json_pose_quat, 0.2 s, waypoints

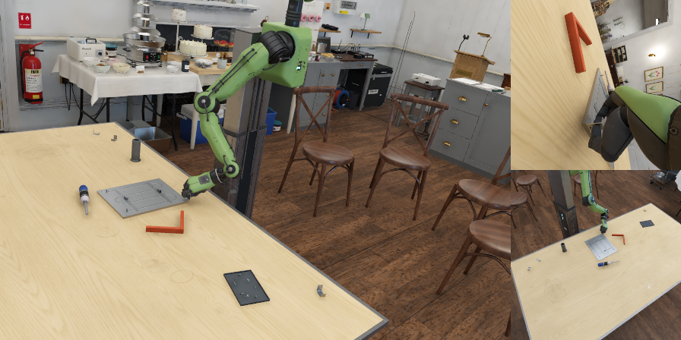R -23 -482 782, -63 6 -78, -28 -95 16, 0, tips 17 38 106, 19 50 108, 6 45 63, -10 43 56. Base. Camera 1018 -1745 1657, -46 79 -40, 82 56 15
{"arm": {"position": [-0.023, -0.482, 0.782], "rotation": [0.028, 0.929, -0.161, -0.332], "gripper": 0.000, "thumb": [0.017, 0.038, 0.106], "index": [0.019, 0.050, 0.108], "middle": [0.006, 0.045, 0.063], "ring": [-0.010, 0.043, 0.056]}, "base": [0.000, 0.000, 0.000]}

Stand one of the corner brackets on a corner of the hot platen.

{"arm": {"position": [-0.025, -0.483, 0.780], "rotation": [0.029, 0.929, -0.160, -0.332], "thumb": [0.019, 0.048, 0.101], "index": [0.021, 0.042, 0.103], "ring": [-0.010, 0.042, 0.056]}}
